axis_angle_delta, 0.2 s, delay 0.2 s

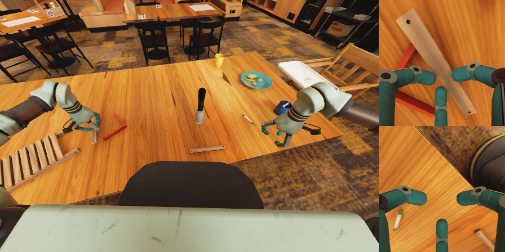R 406 -379 93, 0 1 -100, -49 87 1, 46, tips 0 -31 133, 27 16 133, -26 16 132. L 467 503 47, 0 0 -100, -41 91 0, 23, tips 0 24 133, 14 -10 131, -14 -10 132. Base. Camera 98 2 595, 59 1 -81, 2 -100 0

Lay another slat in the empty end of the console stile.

right position: 0.0 0.0 0.0; gripper: 4.6; thumb: 0.0 0.1 -0.1; index: 0.0 0.0 0.0; middle: -0.1 0.0 0.0
left position: -4.0 9.5 -0.1; rotation: 0.00 -0.02 1.00 16.1; gripper: 0.9; thumb: 0.0 -0.4 -0.2; index: -0.1 0.3 -0.1; middle: 0.1 0.2 -0.2
base: 0.0 0.0 0.0
